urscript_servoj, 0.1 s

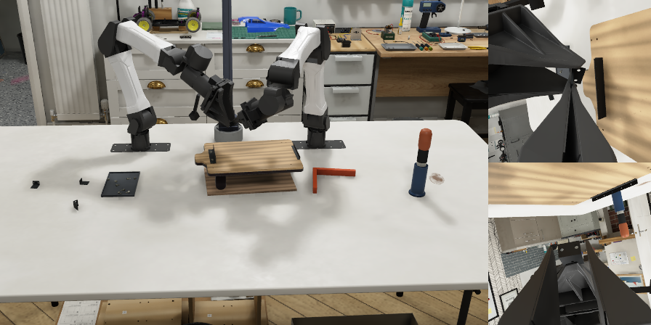R joints 53 -22 129 13 85 0, 267 -3 176, 46 74 -50, -83 55 5, 30. L joints 28 14 91 63 32 9, 281 18 188, -30 -80 -52, 26 46 -85, 1. Camera 1876 -40 835, -90 5 -44, 5 100 0
servoj([0.9221, -0.3844, 2.2519, 0.2264, 1.4894, 0.0059]) # right
rq_move(153) # right
servoj([0.4803, 0.2526, 1.5912, 1.1008, 0.5586, 0.1505]) # left
rq_move(253) # left

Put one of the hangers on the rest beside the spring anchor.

servoj([0.9222, -0.3845, 2.2520, 0.2263, 1.4885, 0.0044]) # right
rq_move(166) # right
rq_move(255) # left
